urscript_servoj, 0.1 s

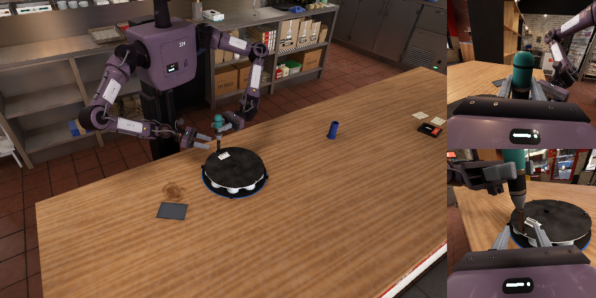R joints 49 56 -124 120 55 -13 -137, 401 -62 96, 77 60 -24, 61 -79 -1, 50. L joints 70 44 -114 95 23 44 -112, 442 -38 196, -7 -100 5, -100 7 0, 36. Torso joints 718. Base. Camera 1197 -748 928, -55 54 -64, 70 71 0
servoj([0.8619, 0.9712, -2.1682, 2.0873, 0.9599, -0.2258, -2.3867]) # right
rq_move(139) # right
servoj([1.2237, 0.7683, -1.9824, 1.6639, 0.4017, 0.7622, -1.9509]) # left
rq_move(172) # left
set_torso([0.718])
set_base([0.000, 0.000, 0.0000])

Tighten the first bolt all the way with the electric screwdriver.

servoj([0.8627, 0.9717, -2.1679, 2.0875, 0.9590, -0.2260, -2.3856]) # right
servoj([1.2149, 0.7634, -1.9824, 1.6546, 0.4054, 0.7645, -1.9532]) # left
rq_move(253) # left
set_base([0.000, 0.000, 0.0001])
